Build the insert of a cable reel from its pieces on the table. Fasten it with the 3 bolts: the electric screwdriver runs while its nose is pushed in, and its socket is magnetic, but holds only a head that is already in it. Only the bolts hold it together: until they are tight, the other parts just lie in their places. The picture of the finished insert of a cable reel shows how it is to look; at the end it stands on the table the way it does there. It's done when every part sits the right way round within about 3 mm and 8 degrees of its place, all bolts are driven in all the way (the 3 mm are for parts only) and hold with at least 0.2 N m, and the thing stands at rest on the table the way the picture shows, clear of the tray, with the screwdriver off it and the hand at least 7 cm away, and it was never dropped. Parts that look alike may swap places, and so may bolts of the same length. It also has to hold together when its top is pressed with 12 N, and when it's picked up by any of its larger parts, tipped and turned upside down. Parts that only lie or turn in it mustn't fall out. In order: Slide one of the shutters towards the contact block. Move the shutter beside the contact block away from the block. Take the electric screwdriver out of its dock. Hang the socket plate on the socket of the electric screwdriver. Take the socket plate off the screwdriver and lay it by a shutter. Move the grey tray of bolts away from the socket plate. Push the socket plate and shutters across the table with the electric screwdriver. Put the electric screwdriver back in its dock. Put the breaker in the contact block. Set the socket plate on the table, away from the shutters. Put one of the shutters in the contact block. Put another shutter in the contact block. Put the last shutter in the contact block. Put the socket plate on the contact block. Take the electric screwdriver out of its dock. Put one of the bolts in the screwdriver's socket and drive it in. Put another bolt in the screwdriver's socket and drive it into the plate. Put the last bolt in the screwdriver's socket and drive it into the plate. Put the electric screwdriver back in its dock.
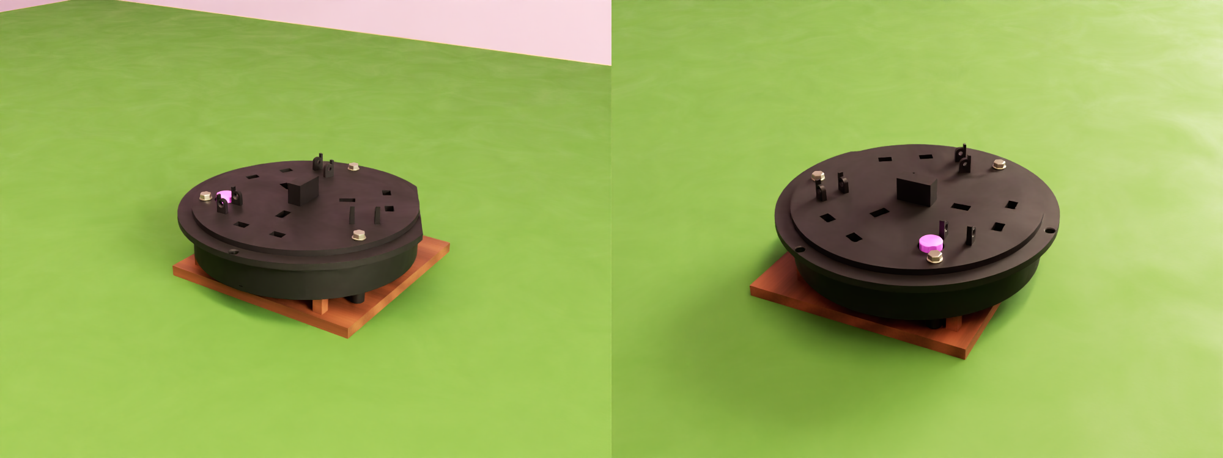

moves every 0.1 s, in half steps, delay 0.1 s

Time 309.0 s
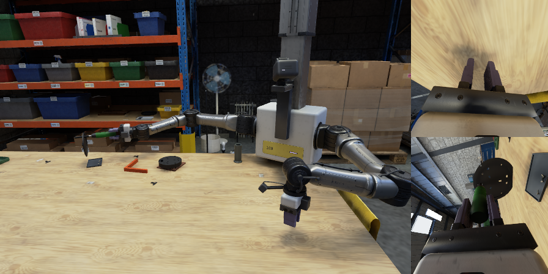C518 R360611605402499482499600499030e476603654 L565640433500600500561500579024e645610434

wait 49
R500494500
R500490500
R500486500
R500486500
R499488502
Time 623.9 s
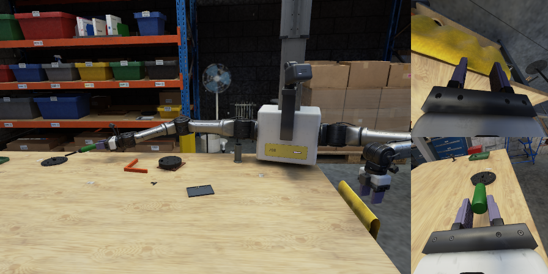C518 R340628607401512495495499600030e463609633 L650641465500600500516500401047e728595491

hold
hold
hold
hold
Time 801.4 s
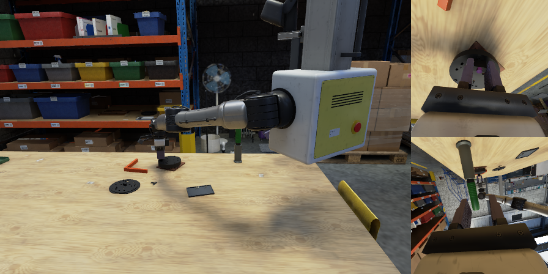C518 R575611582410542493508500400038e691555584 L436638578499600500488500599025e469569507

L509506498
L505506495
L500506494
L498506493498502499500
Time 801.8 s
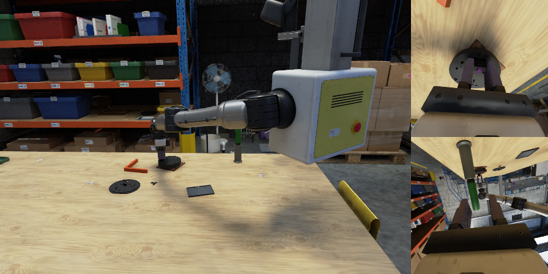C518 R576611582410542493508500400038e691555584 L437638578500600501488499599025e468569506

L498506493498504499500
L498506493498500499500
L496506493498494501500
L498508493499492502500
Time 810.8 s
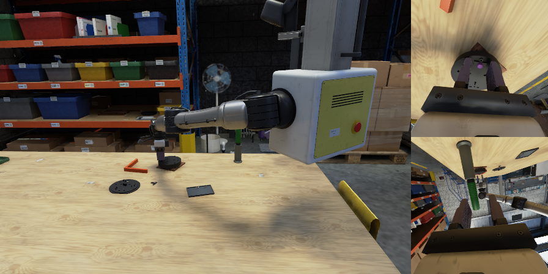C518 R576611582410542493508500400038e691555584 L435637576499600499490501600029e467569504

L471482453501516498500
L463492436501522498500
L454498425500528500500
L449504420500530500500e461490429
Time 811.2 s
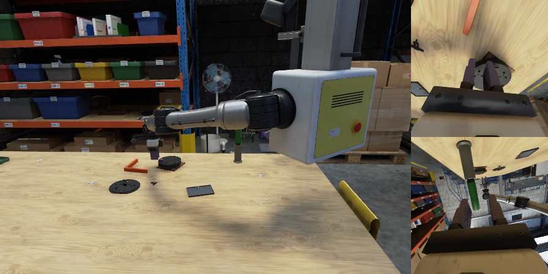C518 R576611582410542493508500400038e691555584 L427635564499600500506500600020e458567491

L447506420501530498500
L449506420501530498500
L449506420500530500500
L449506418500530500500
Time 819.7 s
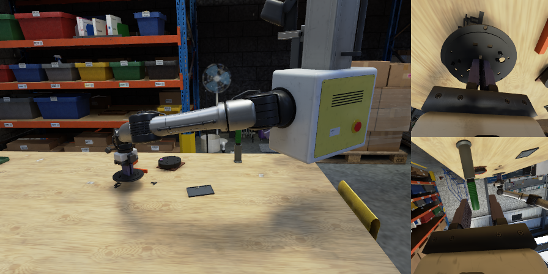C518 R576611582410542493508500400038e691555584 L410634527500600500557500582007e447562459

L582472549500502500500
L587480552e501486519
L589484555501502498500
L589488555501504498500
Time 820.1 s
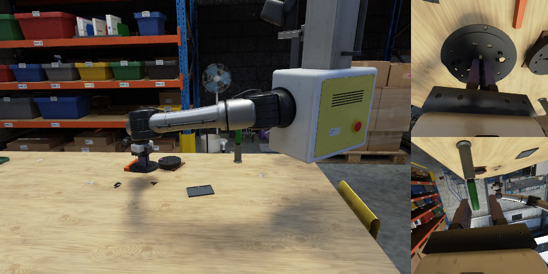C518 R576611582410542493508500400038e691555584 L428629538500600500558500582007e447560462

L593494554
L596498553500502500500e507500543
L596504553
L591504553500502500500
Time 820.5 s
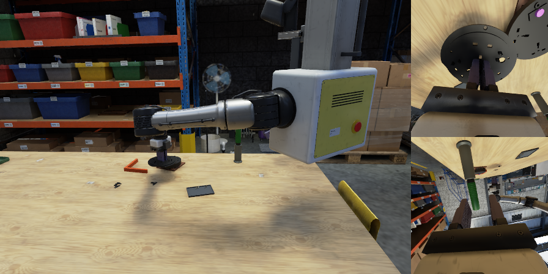C518 R576611582410543493508500400038e691555584 L448629549500600500559500581007e448560470

L591502553
L591504553501504498500
L589504553e525504563
L589506555500502500500
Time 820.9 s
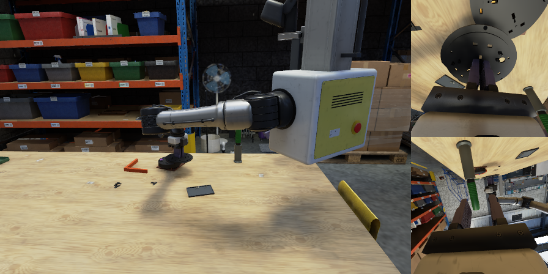C518 R576611582410543493508500400038e691555584 L468630560501600500561500579007e453562483

L589508555500502500500
L590516551
L586522548500502500500
L576530541e540516558
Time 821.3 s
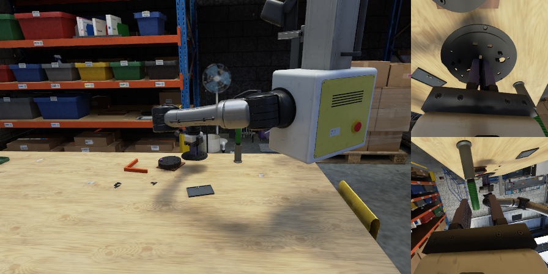C518 R576611582410542493508500400038e691555584 L487633571501600499562500579007e461566497

L556534532500502500500
L536536522
L518544509
L510546503
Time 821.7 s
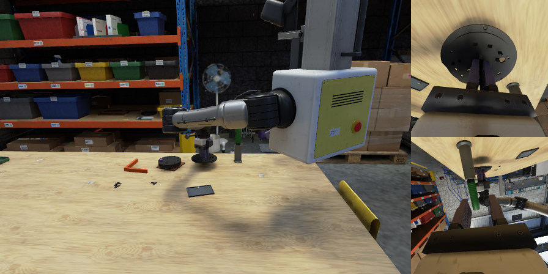C518 R576611582410542493508500400038e691555584 L495641576501600499562500578007e467570504

L502540499
L500532500
L499522502
L499514502
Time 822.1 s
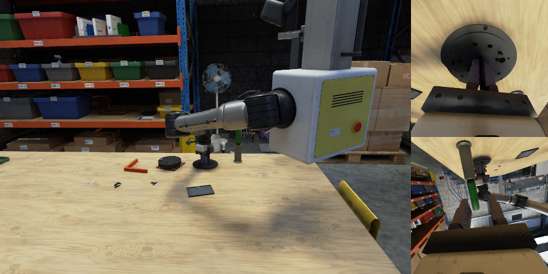C518 R576611582410542493508500400038e691555584 L496648576501600499563500578007e469574504

L500508500
hold
L501502498
hold
hold
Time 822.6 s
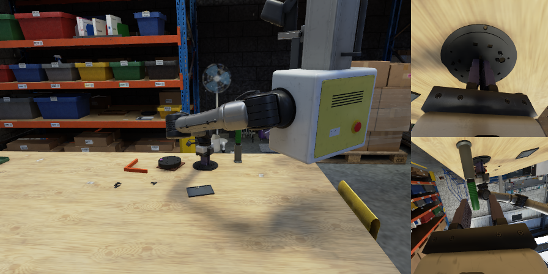C518 R576611582410542493508500400038e691555584 L496649576501600499562500578007e469575504

hold
hold
L500502500502500501515
hold
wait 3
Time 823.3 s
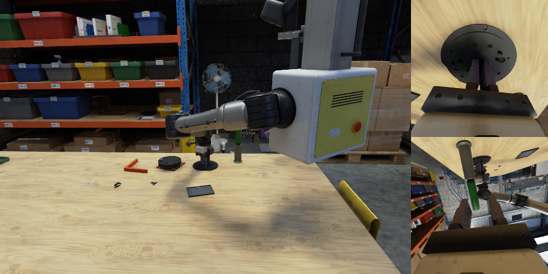C518 R576611582410542493508500400038e691555584 L496650576501600500562500578017e469575504

hold
hold
L498496499
L498494499
L498486499
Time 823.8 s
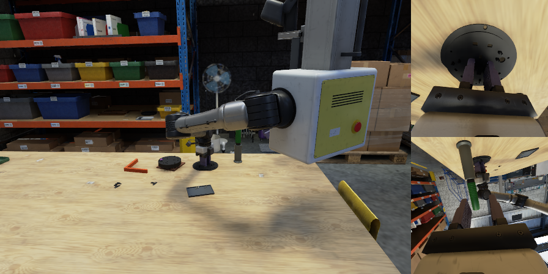C518 R576611582410542493508500400038e691555584 L496649576501600500562499578022e469575504

L499476502
L499468502
L502462501
L500462500
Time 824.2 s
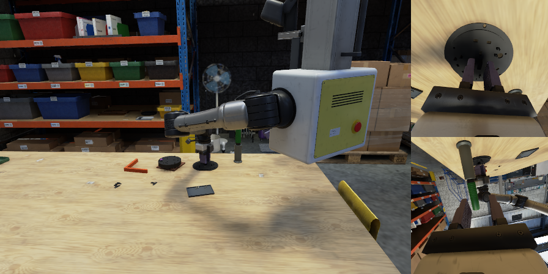C518 R576611582410542493508500400038e691555584 L496644577501600500562499578022e467572504

L500468500e493476502
L498480499
hold
hold
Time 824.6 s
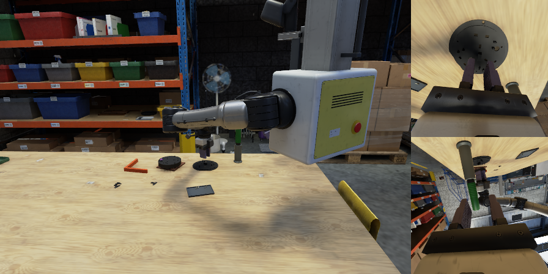C518 R576611582410542493508500400038e691555584 L495638576501600500562499578022e466568503

hold
hold
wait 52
B503498499
B512492496
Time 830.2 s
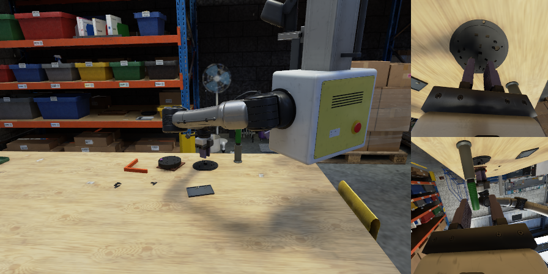C518 R576611582410542493508500400038e691555584 L496638576501600500562499578022e466568504

B525482492
B536474488
L505496514500500500500 B543470486
B544471486
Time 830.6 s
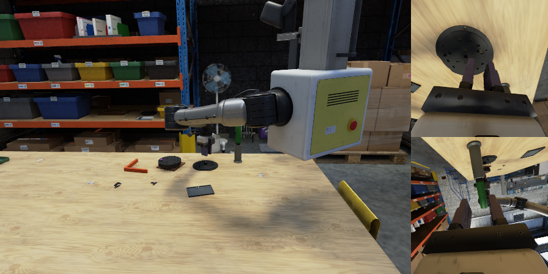C518 R580611596410542496505500400038e696555597 L500638593501600500564499576022e469568524

B538475488
B526483492
B511492496
hold
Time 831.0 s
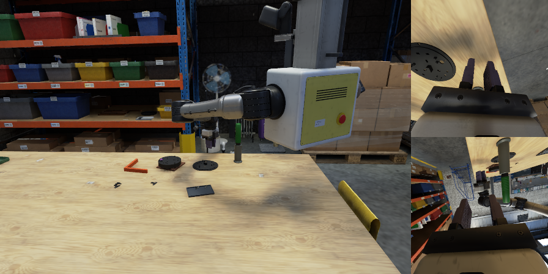C518 R586611615410543498502501400038e701555609 L505638614501600500567500574022e472568542

hold
hold
hold
hold
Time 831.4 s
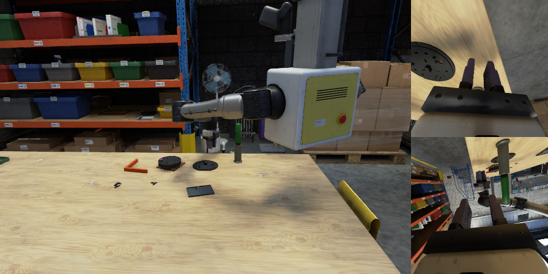C518 R585611613409542498502500400038e701555609 L505638612500600500567500574022e472568541

hold
hold
hold
hold
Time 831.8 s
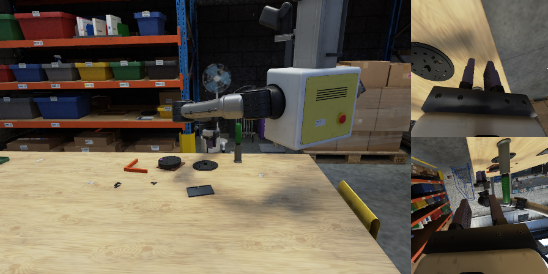C518 R586611613409542498502500400038e701555609 L505638612500600500567500574022e472568542

hold
hold
hold
hold
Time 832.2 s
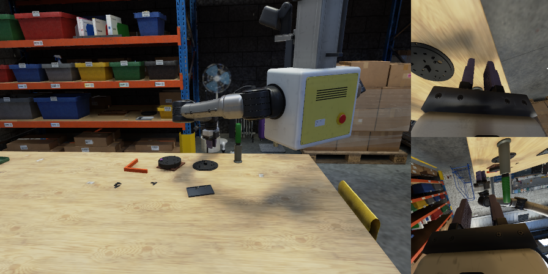C518 R586611613409542498502500400038e701555609 L505638613500600500567500574022e472568542

L502500501
hold
hold
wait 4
L495498497500494500500
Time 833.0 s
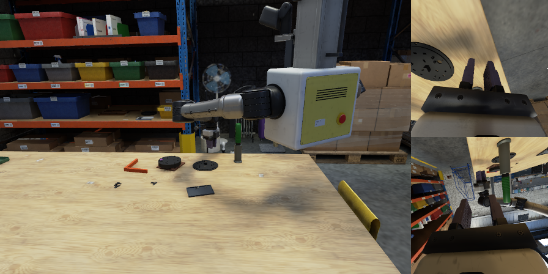C518 R586611613409542498502500400038e701555609 L506638613501600500567500574022e472568542

L488498493500486500500
L477496484500472500500
R500500500 L467492475499458502500
L453490467501444502500
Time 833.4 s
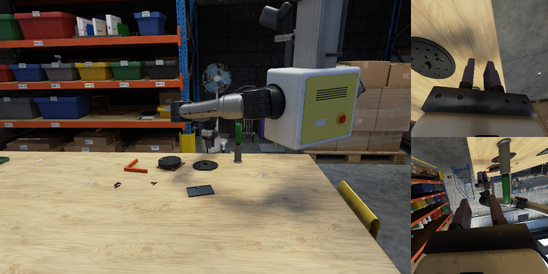C518 R586611613409542498502500400038e701555609 L501637609500600500551500586022e469568538

L444488462501434502500
L441486459499428502500e465488451
L441484459499426502500
L441486459499424502500
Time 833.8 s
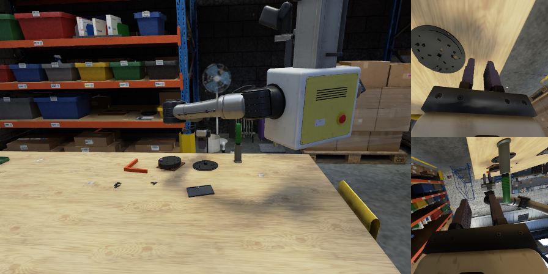C518 R586611613409542498502500400038e701555609 L489634601498600500502500600022e461566528

L441490457499424502500
L440494455499426502500
L437496456499426502500e476490452
L439496457498426501500
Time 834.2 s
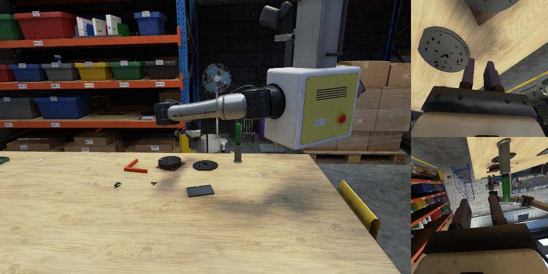C518 R586611613409542498502500400038e701555609 L476632592497600499449500586022e456565517

L439494457498426501500
L442496455498426501500
L442500455498426501500
L442502455498426501500
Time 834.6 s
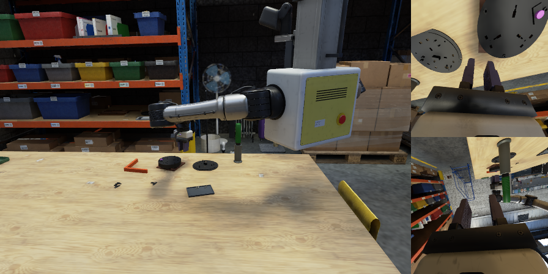C518 R586611613409542498502500400038e701555609 L463632583498600496411500546022e452564507

L441502457498426501500e488494460
L439502459498426501500
L439498459498426499500
L439498457498426499500
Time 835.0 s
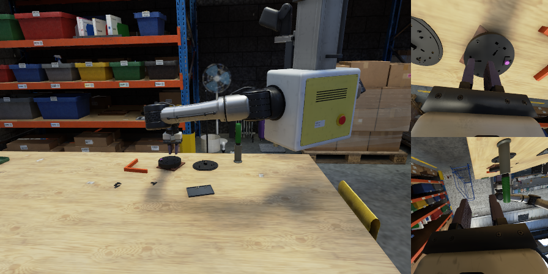C518 R586611613409542498502500400038e701555609 L450632574501600494400500493022e450563498

L442500455498426499500
L442502455498426499500e495492464
L440500455498426499500
R500500500 L437500456498426499500
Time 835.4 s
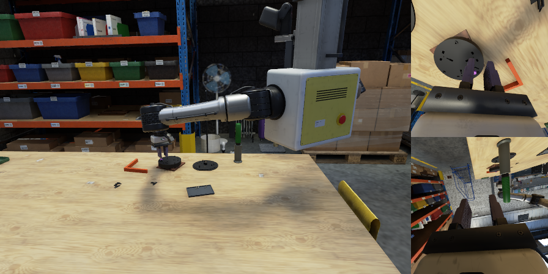C518 R586611613409542498502500400038e701555609 L437632564505600494419500441022e448562490

L439502457498426499500
L441500459499426498500
L441500459499426498500
L439502459499426498500
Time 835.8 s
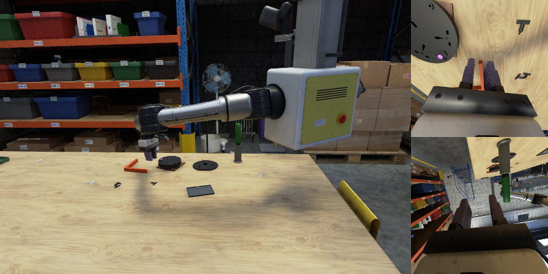C518 R586611613409542498502500400038e701555609 L424632555509599496462500408022e448563484

L437506456500426500500e499494479
L439512459500426500500
L442516462501426498500
L444520462501426498500
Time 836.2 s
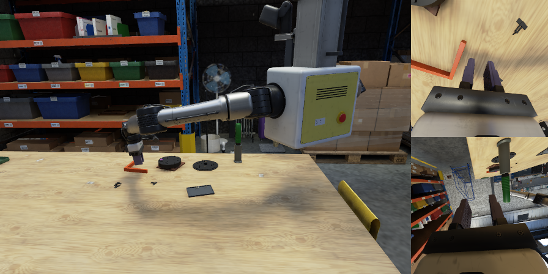C518 R586611613409542498502500400038e701555609 L411634546511599502516500401022e448563481

L442520460501426498500
L443522458501428498500
L446524461501434498500
L454524469502444501500
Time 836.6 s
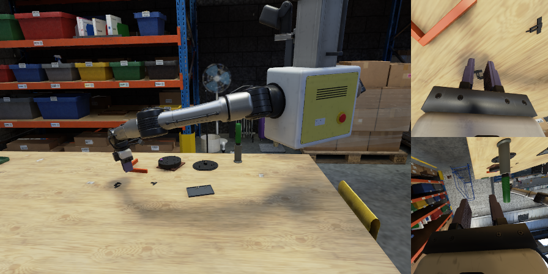C518 R586611613409542498502500400038e701555609 L399639538511599508564499423022e449565480

L467526477502458501500
L479522486500472500500
L489518493500486500500
L496512499
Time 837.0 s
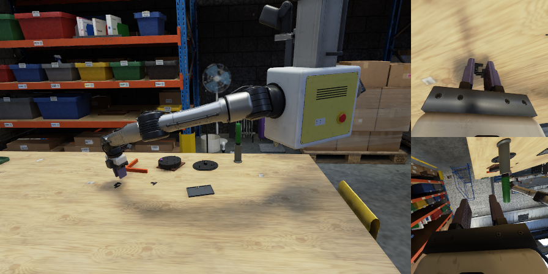C518 R586611613409542498502500400038e701555609 L394644534509599511580500440022e449568481

hold
hold
hold
hold
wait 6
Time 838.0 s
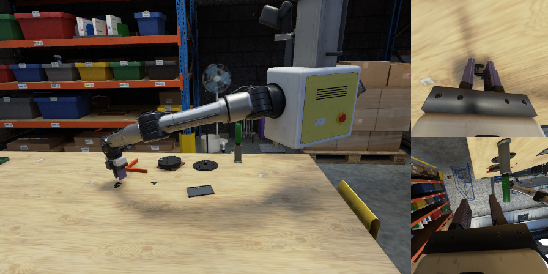C518 R586611613409542498502500400038e701555609 L394644534508599511580500440022e449569482

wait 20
L500500500500500500497
L499502498
L497504497
L495508495500498500500
L495512495500498500497
L495516495
